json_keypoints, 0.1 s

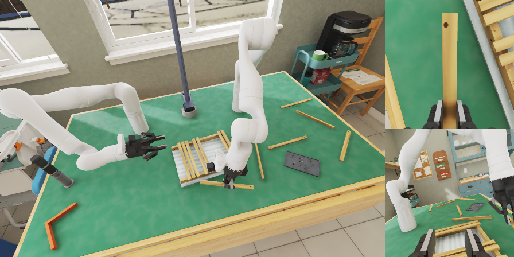R 388 -187 208, -1 100 0, 97 1 -22, 37. L 583 50 90, 0 -19 -98, -96 27 -5, 15. Camera 908 -96 795, -69 8 -72, 21 97 -10
{"right": {"points": [388.6, -307.4, 207.2, 359.8, -187.7, 214.1, 415.8, -187.2, 201.2]}, "left": {"points": [583.0, 72.6, 208.1, 565.9, 55.0, 89.3, 599.2, 45.7, 91.0]}}

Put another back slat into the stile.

{"right": {"points": [379.5, -262.9, 194.5, 353.8, -142.8, 202.5, 405.9, -143.0, 186.1]}, "left": {"points": [556.1, 94.6, 230.4, 544.3, 48.4, 119.8, 564.3, 45.3, 120.8]}}
